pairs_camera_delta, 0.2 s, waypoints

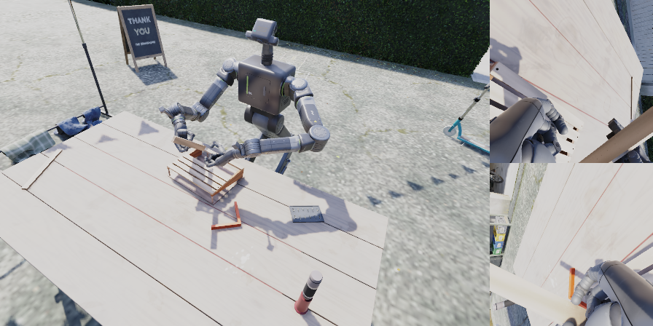R -240 -83 1144, 78 40 -48, -43 90 6, 12, tips 17 28 107, 18 65 108, 6 45 63, -10 43 56, -22 42 51. L -173 -53 1168, -81 -42 42, 43 -90 -7, 27, tips 16 -18 106, 16 -76 107, 6 -44 74, -10 -40 66, -21 -39 60. Base. Camera 948, 5 -76 -65

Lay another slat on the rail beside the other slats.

R: position x=+2 y=-1 z=+0 rotation rx=-3.5 ry=+6.1 rz=-1.3 grip=-12 thumb thumb_x=+0 thumb_y=+6 thumb_z=-2 index index_x=+1 index_y=-6 index_z=-3 middle middle_x=+0 middle_y=+0 middle_z=+0 ring ring_x=+0 ring_y=+0 ring_z=+0 little little_x=+0 little_y=+0 little_z=+0 | L: position x=+4 y=+2 z=-1 thumb thumb_x=+0 thumb_y=+0 thumb_z=+0 index index_x=-1 index_y=+0 index_z=+0 middle middle_x=+0 middle_y=+0 middle_z=+0 ring ring_x=+0 ring_y=+0 ring_z=+0 little little_x=+0 little_y=+0 little_z=+0 | base forward=+0 left=+0 turn_left=+0.0
